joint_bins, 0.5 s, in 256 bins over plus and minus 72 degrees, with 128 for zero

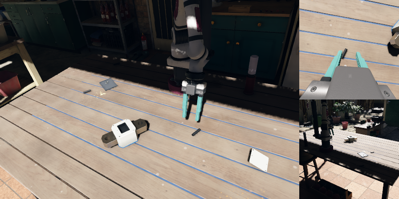R joints -38 21 132 -48 18 71, 306 181 94, 32 1 -95, 7 -100 1, 41. Camera 872 454 650, -63 -51 -59, -54 83 -14

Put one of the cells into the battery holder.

110 139 128 76 143 213 140
